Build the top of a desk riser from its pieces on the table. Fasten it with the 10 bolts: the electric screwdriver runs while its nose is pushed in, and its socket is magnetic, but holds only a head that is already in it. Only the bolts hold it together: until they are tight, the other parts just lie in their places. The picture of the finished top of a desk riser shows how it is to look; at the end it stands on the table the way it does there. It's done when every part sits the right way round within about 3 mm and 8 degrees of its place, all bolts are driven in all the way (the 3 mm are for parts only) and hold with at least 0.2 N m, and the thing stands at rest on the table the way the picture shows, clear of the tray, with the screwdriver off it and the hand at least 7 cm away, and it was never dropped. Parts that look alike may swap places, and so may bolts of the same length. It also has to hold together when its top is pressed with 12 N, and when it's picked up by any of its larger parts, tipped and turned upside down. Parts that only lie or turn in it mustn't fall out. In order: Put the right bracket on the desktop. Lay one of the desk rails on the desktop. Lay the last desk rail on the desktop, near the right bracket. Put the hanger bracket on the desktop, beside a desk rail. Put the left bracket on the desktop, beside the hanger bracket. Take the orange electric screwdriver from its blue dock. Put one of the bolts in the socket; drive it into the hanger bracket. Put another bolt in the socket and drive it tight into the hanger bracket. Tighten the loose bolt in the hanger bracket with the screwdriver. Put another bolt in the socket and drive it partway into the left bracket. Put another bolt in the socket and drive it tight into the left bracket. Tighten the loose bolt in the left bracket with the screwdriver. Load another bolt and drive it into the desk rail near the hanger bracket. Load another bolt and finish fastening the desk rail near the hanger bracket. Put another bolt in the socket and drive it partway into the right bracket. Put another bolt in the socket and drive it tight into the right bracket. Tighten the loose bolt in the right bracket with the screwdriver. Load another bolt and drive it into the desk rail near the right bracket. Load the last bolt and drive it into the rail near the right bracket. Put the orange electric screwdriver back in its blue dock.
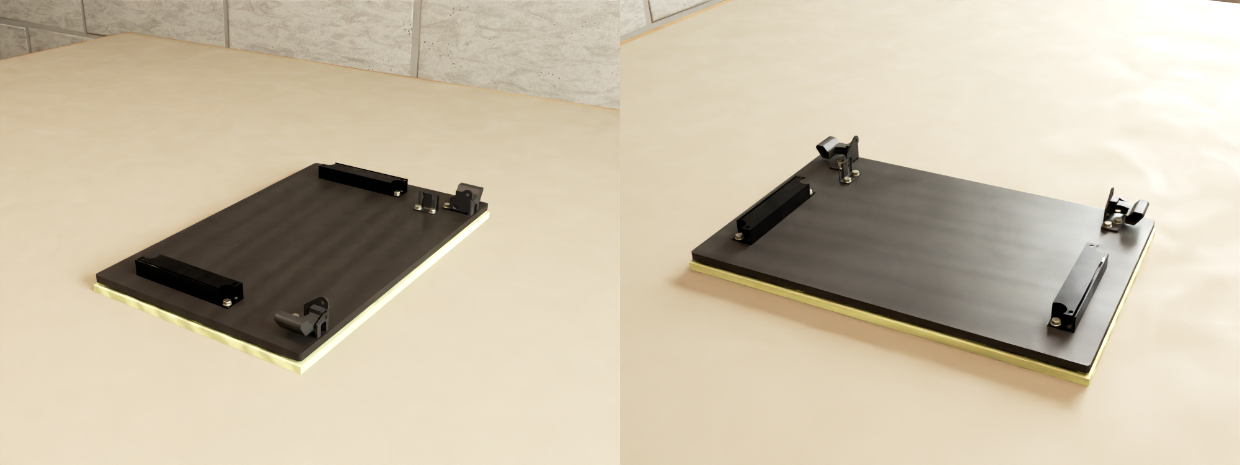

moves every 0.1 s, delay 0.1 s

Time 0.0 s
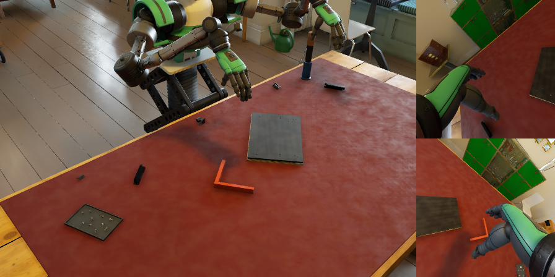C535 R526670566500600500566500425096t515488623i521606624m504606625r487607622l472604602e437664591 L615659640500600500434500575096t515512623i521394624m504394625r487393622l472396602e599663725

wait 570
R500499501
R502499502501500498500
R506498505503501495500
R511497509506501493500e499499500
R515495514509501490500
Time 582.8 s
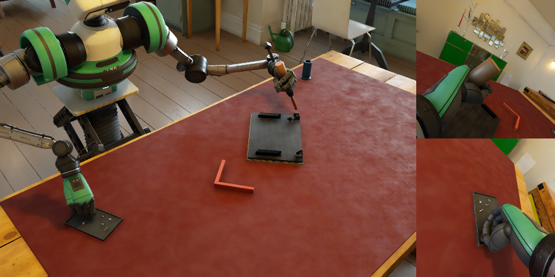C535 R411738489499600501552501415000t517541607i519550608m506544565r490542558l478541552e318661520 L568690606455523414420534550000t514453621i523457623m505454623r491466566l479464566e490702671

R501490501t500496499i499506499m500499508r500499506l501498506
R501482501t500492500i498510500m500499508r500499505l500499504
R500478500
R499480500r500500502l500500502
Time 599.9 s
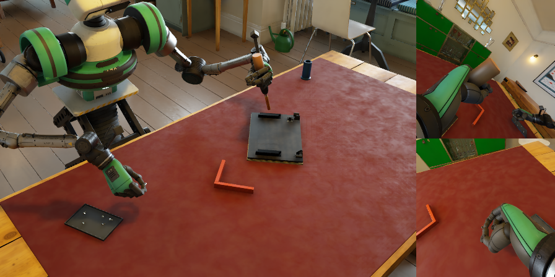C535 R456718501559570540534523409000t517539606i519552608m506543570r490541562l479540557e334678516 L537668579433516428430520569000t514453621i523457623m505454623r491466566l479464566e488704671

R526491525508491486500 L467477472501507505500
R526492525508491486500 L467476472502507505500
R526493524508491486500 L466475472502507504500
R527493525508491486500 L466474471501507504500
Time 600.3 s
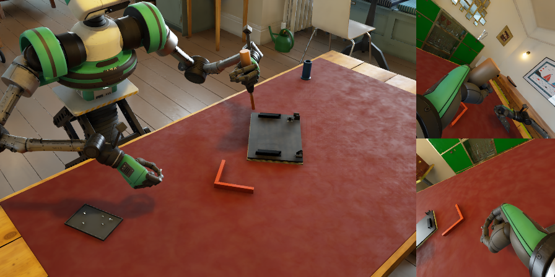C535 R468714512565552556551525418000t517539606i519552608m506543570r490541562l479540557e338682516 L522658567425512435437513576000t514453621i523457623m505454623r491466566l479464566e492702668

R527494525508491486500 L466475472501507505500
R527495525508491486500 L466475472501507505500
R526496526508491486500 L466475472501507504500
R527497526508491486500 L465475471501506504500
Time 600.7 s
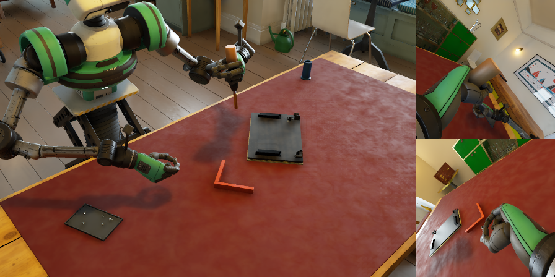C535 R479710523565531569566522428000t517539606i519552608m506543570r490541562l479540557e346689518 L508648556417506444445508583000t514453621i523457623m505454623r491466565l479464566e497699662

R527497526508491487500 L465475471502506504500
R527497526508491486500 L466475472502506505500
R527497526508491486500 L469477474501506504500
R526498526508492487500 L473480476501506504500
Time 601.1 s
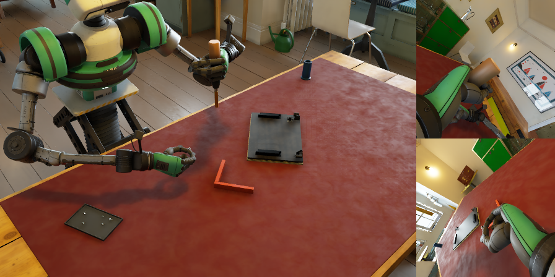C535 R490709534559510580579516440000t517539606i519552608m506543570r490541562l479540557e358699524 L493638544412501453453503588000t514453621i523457623m505454623r491466565l479464566e502695651

R523497522506493488500 L480484482501504503500
R519498518505494490500 L487489488500502501500
R514498513504495493500 L494494495
R509498510503497496500t501501499
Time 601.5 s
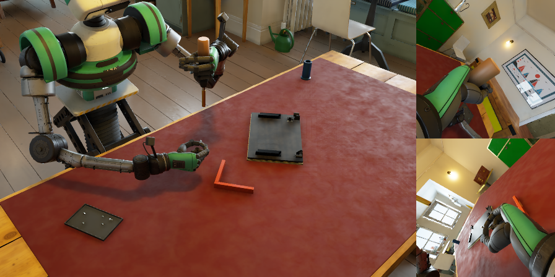C535 R499707543550494586586508450000t517539606i519552608m506543570r490541562l479540557e372709536 L485632537409498458458501591000t514453621i523457623m505454623r491466565l479464566e504693641

R505499505501499498500 L500499500
hold
hold
hold
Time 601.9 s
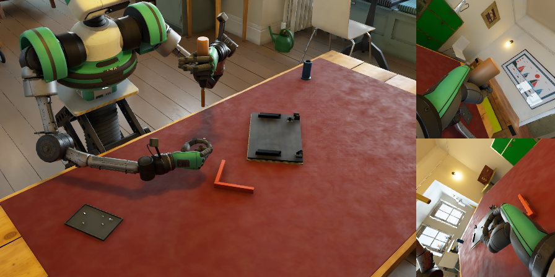C535 R501707545549491587587507452000t518539606i519551608m506543570r490541562l479540557e376710539 L485632537409498458458501591000t514453621i523457623m505454623r491466565l479464566e504692640

R499499500
hold
hold
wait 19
Rt499502499
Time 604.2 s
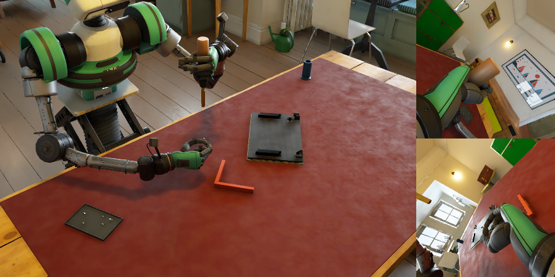C535 R501707545549491587587507452000t518539606i519551608m506543570r490541562l479540557e376710539 L485632537409498458458501591000t514453621i523457623m505454623r491466565l479464566e504693640

hold
hold
hold
hold
hold
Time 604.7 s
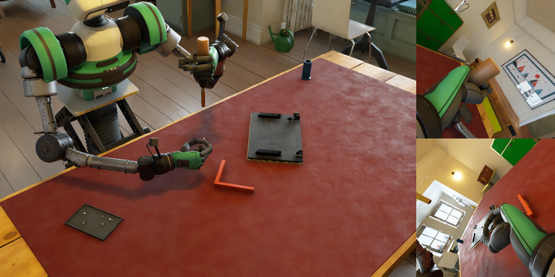C535 R501707545549491587587507452000t517539606i519551608m506543570r490541562l479540557e376710539 L485632537409498458458501591000t514453621i523457623m505454623r491466565l479464566e504693640

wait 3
Rt501501499
L500501501
L502507502500501501500
Rt500502500 L505515504499502502500
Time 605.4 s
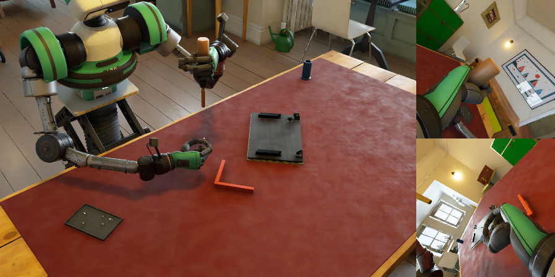C535 R501707545549491587587507452000t518539606i519551608m506543570r490541562l479540557e376710539 L485633537409498458458501591000t514453621i523457623m505454623r491466565l479464566e503693641

L508525505498503504500
L510533506497503505500
L511538507497504506500
L510537507498504506500
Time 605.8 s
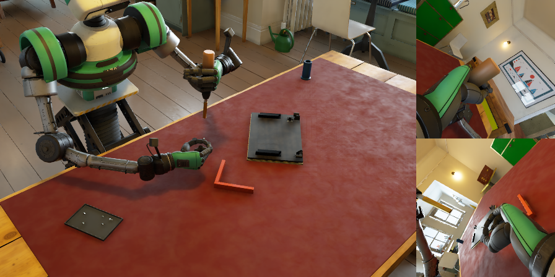C535 R501707545549491587587507452000t517539606i519552608m506543570r490541562l479540557e376710539 L489644539408490461461501592000t514453621i523457623m505454623r491466565l479464566e498699644

L506532504498503504500
L501526501
L498519500500501500500
L498512500
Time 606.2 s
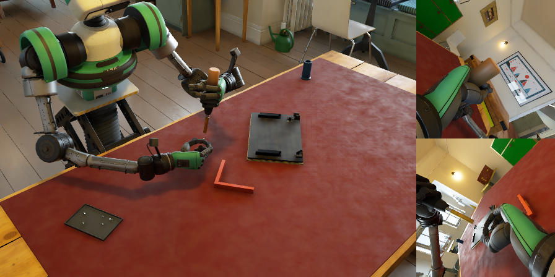C535 R501707545549491587587507452000t517539606i519552608m506543570r490541562l479540557e376710539 L491657541408484465464502593000t514453621i523457623m505454623r491466565l479464566e491706646

L498505500
hold
hold
hold
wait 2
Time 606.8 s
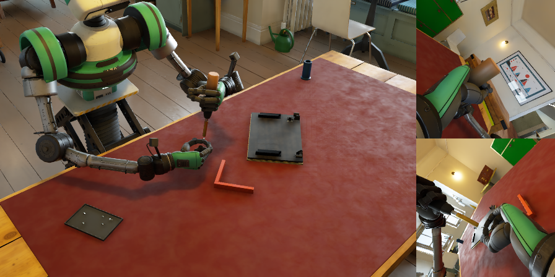C535 R501707545549491587587507452000t517539606i519552608m506543570r490541562l479540557e376710539 L491659541408484465464501593000t514453621i523457623m505454623r491466565l479464566e489707646

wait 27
R500498500
R499496500500498500500
R499494500500497500500t501502499
R499495500
R500497501
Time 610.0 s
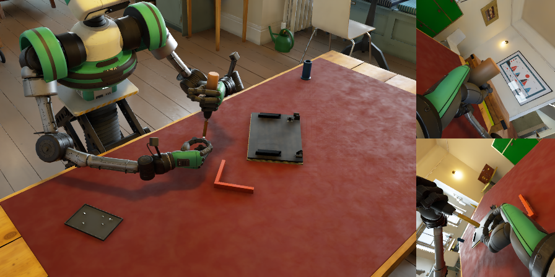C535 R501706545547491588588507453000t517539606i519552608m506543570r490541562l479540557e376709538 L491659541408484465464501593000t514453621i523457623m505454623r491466565l479464566e489707646

hold
hold
R500498500
hold
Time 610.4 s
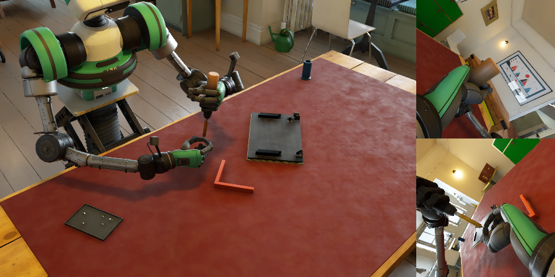C535 R501705545547491588588507454000t518539606i519552608m506543570r490541562l479540557e376709538 L491659541408484465464501593000t514453621i523457623m505454623r491466565l479464566e489707646

hold
R500499501
R500498501
hold
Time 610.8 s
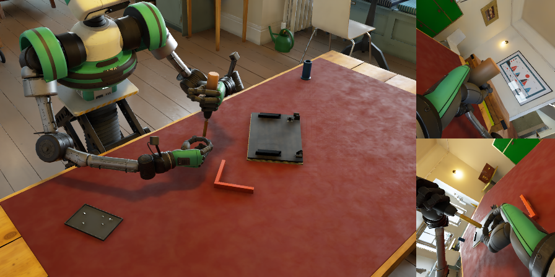C535 R501705545547491588588507454000t518539606i519552608m506543570r490541562l479540557e376709538 L491659541408484465464501593000t514453621i523457623m505454623r491466565l479464566e489707646

R499498500
hold
R500498501
R500498501
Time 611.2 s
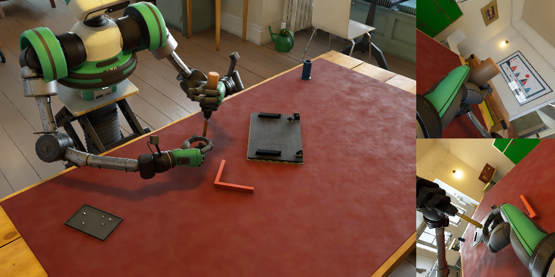C535 R501704545547491588588507454000t518539606i519552608m506543570r490541562l479540557e376709538 L491659541408484465464501593000t514453621i523457623m505454623r491466565l479464566e489707646

hold
hold
hold
Rt500502499
R499502500e500499498
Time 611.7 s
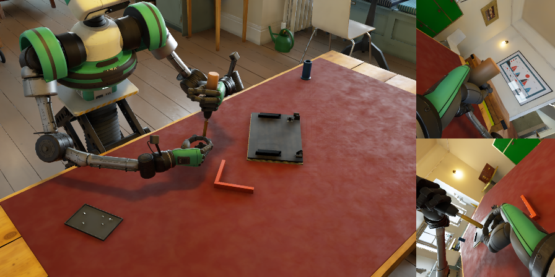C535 R501704545547491588588507454000t518539606i519552608m506543570r490541562l479540557e376709538 L491659541408484465464501593000t514453621i523457623m505454623r491466565l479464566e489707646

R499504500
R499506500
R499505500
Rt500501499
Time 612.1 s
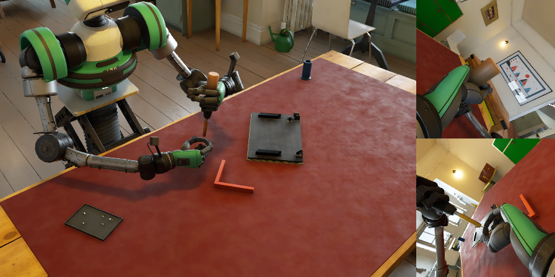C535 R501706545547491588588507454000t518540606i519551608m506543570r490541562l479540557e376709538 L491660541408484465464501593000t514453621i523457623m505454623r491466565l479464566e489707646

Ri500498499
hold
hold
hold
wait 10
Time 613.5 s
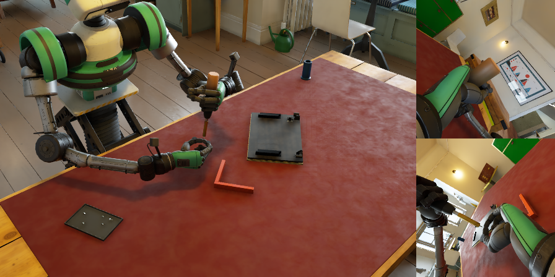C535 R501706545547491588588507454000t518540606i519551607m506543570r490541562l479540557e376709538 L491659541408484465464501593000t514453621i523457623m505454623r491466565l479464566e489707646

hold
hold
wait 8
R499500499
R496501492t500499500i500502500m500500501r500500501
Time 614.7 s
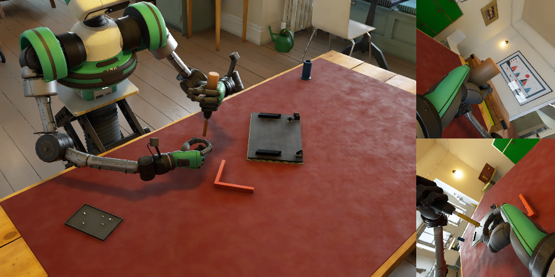C535 R501706545547491588588507454000t518540606i519551607m506543570r490541562l479540557e376709538 L491659541408484465464501593000t514453621i523457623m505454623r491466565l479464566e489707646

R491503485t500502500i500500501m500500504r500500504l500499503
R483504479496497499500t500501500i500498500
R476505476492494498500t501507497i502492496m500501501r500500501l500500501 L501499501
R473504477488492497500t502513492i503487491m500500497r500500497l500500497 L505500506500497499500
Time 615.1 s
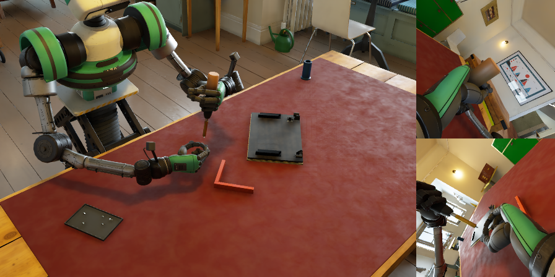C535 R497708540545493589589506455000t518540606i519551608m507543573r490541566l479539559e375708537 L491659541408484465464501593000t514453621i523457623m505454623r491466565l479464566e489707646

R473503482485491496500t503519487i504483486l501500497 L511502514501494499500
R473503485484490496500m500500497r500500497l501501497 L519505525501489498500
R473503485484490496500m500500497r500500497l501501498e493488484 L526508533501486498500
R473502485484489496500m500500497l500500498 L530510538502484498500
